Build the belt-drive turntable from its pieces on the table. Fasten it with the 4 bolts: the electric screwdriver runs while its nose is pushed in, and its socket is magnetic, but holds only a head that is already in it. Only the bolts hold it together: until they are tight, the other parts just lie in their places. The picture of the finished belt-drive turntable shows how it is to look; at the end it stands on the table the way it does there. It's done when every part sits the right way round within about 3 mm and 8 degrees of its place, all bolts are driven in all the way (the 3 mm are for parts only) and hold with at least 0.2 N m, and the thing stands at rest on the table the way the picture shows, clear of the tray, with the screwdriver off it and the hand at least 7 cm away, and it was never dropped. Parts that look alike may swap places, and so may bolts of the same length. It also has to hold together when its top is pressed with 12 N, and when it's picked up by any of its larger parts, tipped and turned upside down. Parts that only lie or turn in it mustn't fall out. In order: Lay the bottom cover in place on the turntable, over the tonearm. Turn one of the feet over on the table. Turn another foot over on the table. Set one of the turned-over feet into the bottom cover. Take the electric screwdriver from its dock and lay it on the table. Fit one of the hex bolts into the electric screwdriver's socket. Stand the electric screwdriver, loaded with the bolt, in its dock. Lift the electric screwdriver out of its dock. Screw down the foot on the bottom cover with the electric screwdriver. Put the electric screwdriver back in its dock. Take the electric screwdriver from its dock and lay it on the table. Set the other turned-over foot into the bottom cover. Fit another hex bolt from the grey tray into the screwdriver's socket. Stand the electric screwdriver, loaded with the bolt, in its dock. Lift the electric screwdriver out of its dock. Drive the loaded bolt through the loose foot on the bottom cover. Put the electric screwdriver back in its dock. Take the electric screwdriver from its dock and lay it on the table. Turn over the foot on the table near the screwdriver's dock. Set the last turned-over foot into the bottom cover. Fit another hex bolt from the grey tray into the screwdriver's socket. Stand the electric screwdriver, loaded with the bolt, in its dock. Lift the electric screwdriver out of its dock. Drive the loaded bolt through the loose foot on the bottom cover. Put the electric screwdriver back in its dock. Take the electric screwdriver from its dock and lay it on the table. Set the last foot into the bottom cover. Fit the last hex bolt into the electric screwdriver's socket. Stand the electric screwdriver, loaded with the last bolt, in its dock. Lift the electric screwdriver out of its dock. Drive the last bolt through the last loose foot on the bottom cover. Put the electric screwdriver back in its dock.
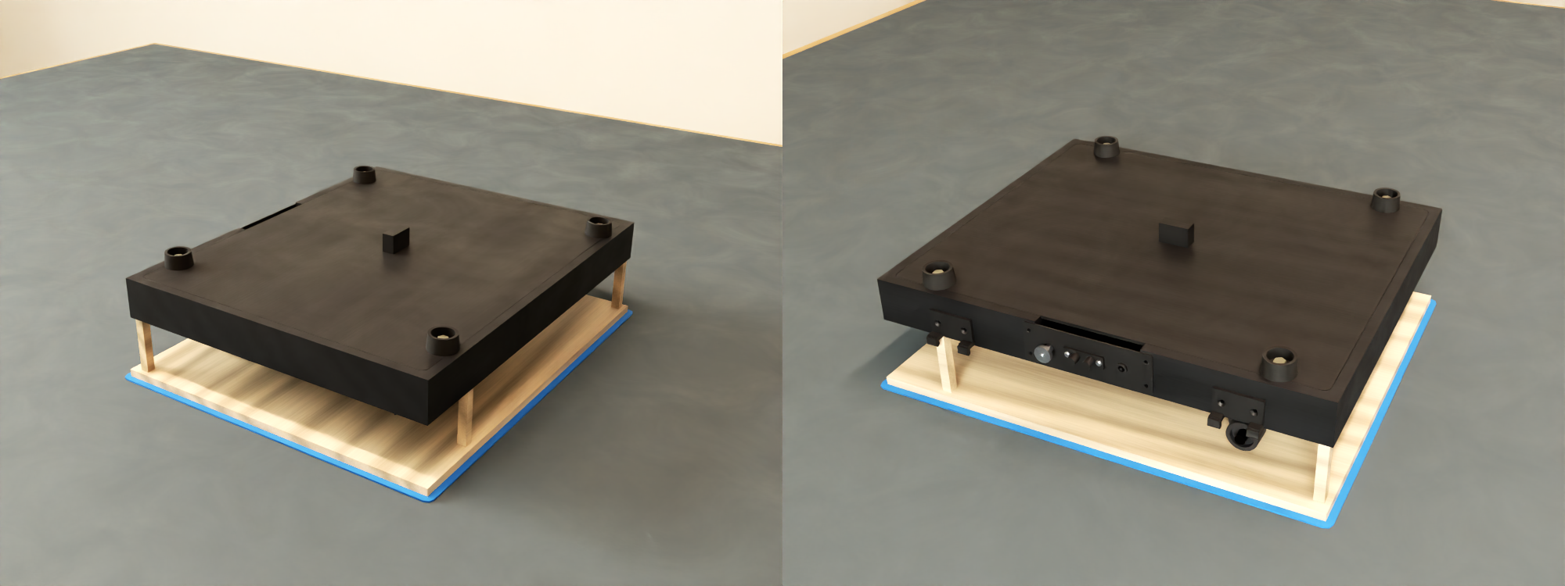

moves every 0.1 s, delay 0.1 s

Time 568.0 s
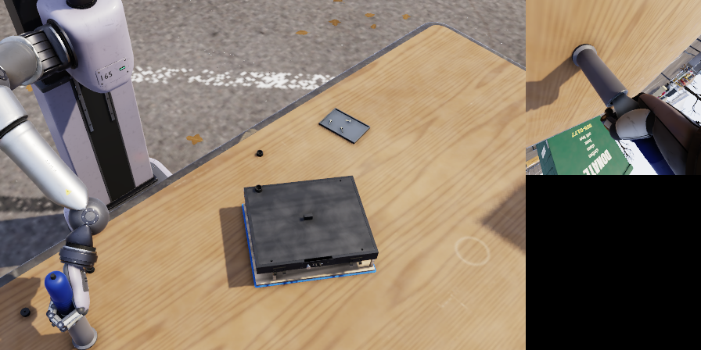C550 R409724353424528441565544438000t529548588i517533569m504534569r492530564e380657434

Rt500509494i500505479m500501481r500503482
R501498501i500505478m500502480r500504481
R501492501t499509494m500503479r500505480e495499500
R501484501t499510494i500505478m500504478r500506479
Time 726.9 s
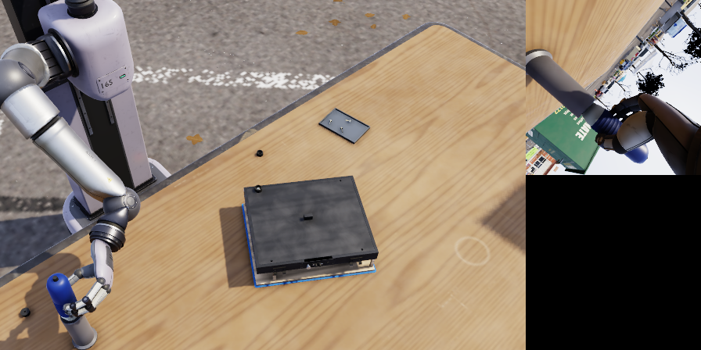C550 R418718361422515439562500421032t513517604i517561605m503561605r489561603e390660437

Ri500489498m500494499
Rt501517496r500498500
hold
Rt500517496
hold
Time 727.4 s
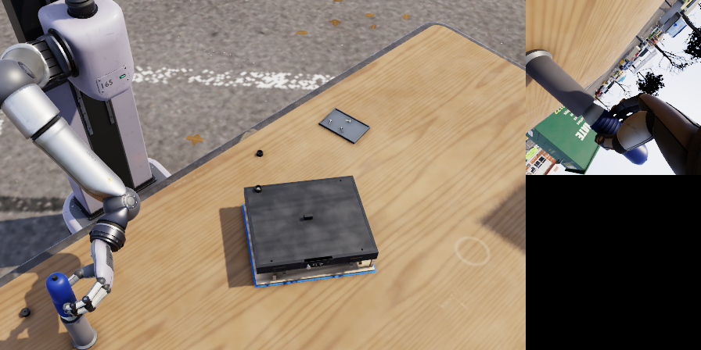C550 R418718361422515439562500421031t513517604i518560605m503561605r489561602e390660437

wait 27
Rt499517496
hold
hold
Rt500517496
hold
hold
hold
hold
hold
hold
hold
hold
hold
hold
hold
hold
hold
hold
hold
hold
Rr501497499
hold
Rr501498499
hold
hold
Rr500499500
hold
hold
Rm501494498
hold
R500494501
R500487501
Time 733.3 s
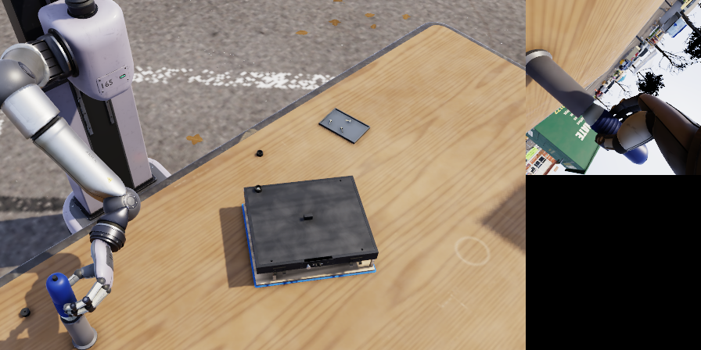C550 R418718361422515439562500421031t513517604i518560605m504561605r490561602e390660437

R500476501
R500464501
R500451502
R500440503e483475515
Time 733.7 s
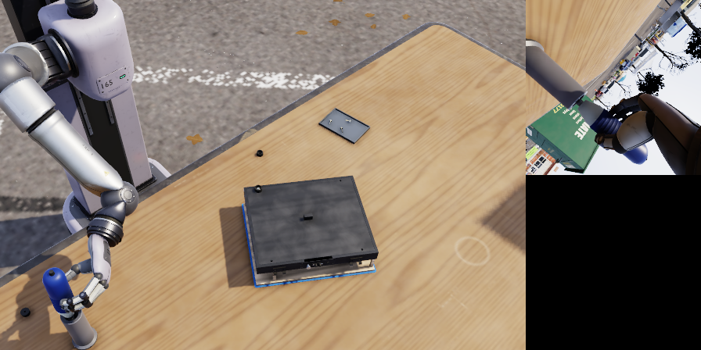C550 R418710361422515439562500421031t514517604i518560605m504560605r490561602e388655440

R500432502
R500428502
R501439504503500497500i499489497
R504458509507500491500e482487511
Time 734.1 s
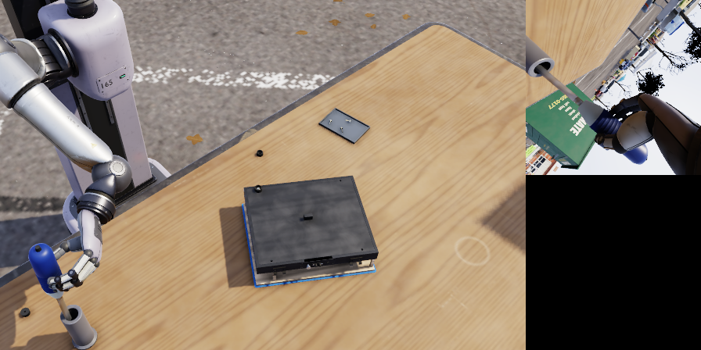C550 R418690361422516439562500421031t514517604i518560605m504560605r490561602e382647445

R508479514512500486500
R510493517514500482500i499490498m500495499
R511500518515499481500
R511504519516499480500
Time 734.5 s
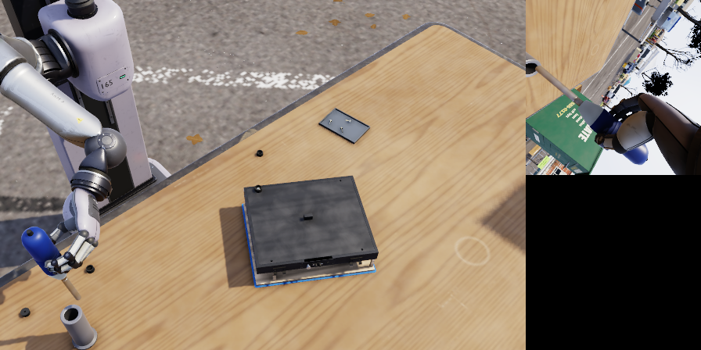C550 R421686365426536443562501421031t514517604i517560605m504560605r490561602e377646447

R511505519516499480500
R510505518516500480500
R510506518516500480500e481506494
R510506518516500480500
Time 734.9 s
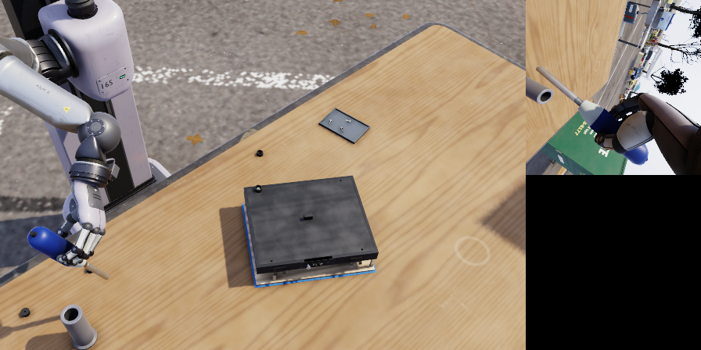C550 R424689370437559450563502422031t514517604i517560605m504560605r490561602e372646446

R510506518516499480500
R510506518516499480500
R509507518516499480500
R509510518516500480500
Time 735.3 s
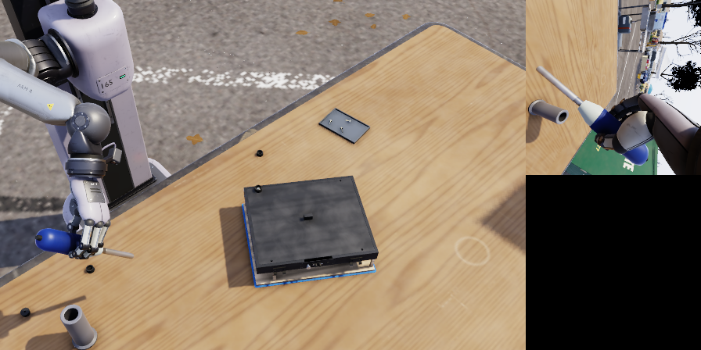C550 R427692375451579462564502423031t513517604i517560605m504560605r490561602e366648444

R509515518517500480500
R509521518517500480500
R510527518517499480500
R510533518516499480500e478523488
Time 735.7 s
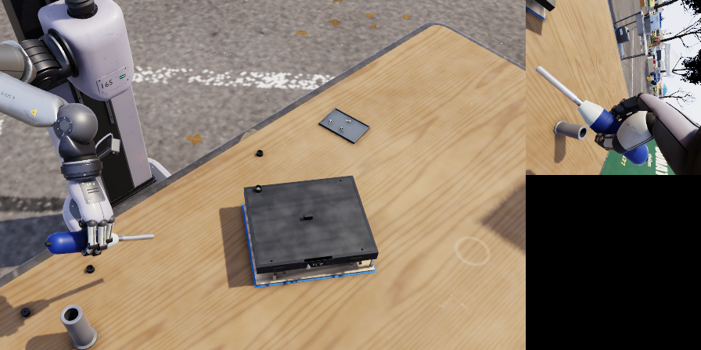C550 R430699381469592477564502423031t513517604i517560605m504560605r490561602e360652442

R510537518516500480500
R509540517516500480500
R509542517516500480500
R509544517516500480500
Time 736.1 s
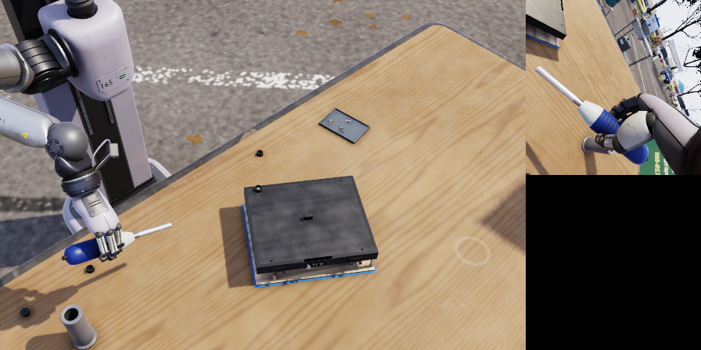C550 R434712386489599493565502424031t513517604i517560605m504560605r490561602e354660438

R508549515515500481500
R507555513513499484500e488532488
R505557510509499488500
R504555506506500493500
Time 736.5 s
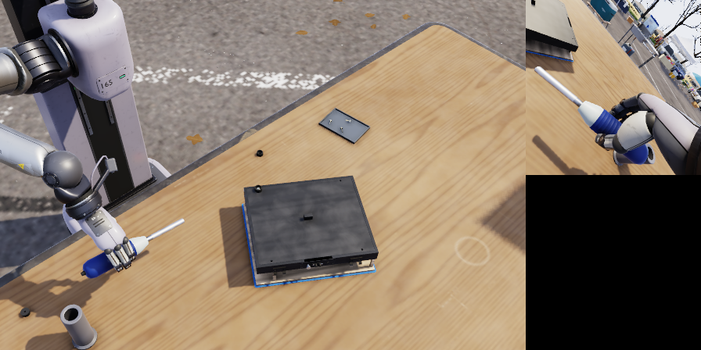C550 R436728390507599508566502425031t512517604i517560605m504561605r490561602e350669435

R502545504
R500534503
R499521502t501517496i501489497
R499511502
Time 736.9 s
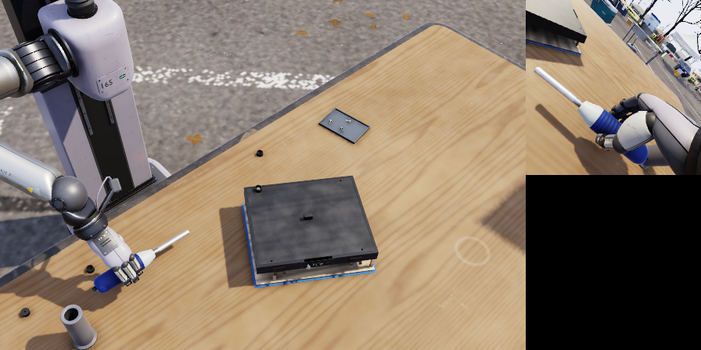C550 R437741391510599511566502425031t512517604i517560605m504561605r490561602e352672433

hold
hold
Ri499490498
hold
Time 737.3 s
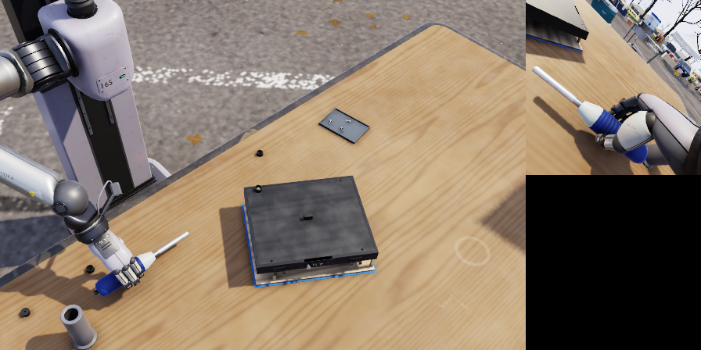C550 R437742391510599511566502425031t512517604i518560605m504561605r490561602e352672433

Rt502517496
hold
hold
Rr499499500
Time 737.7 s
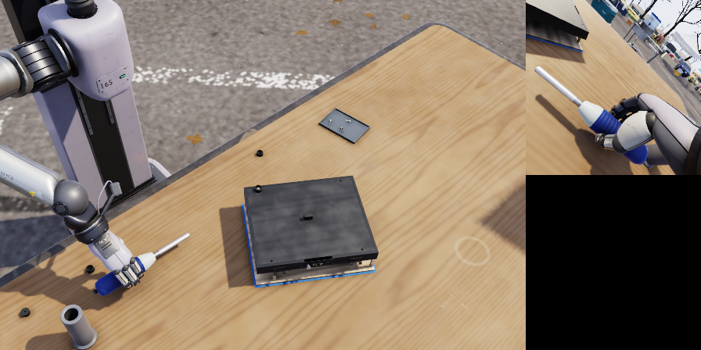C550 R437742391510599511566502425031t513517604i517560605m504560605r490561602e352672432

hold
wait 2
Rr500498500
hold
hold
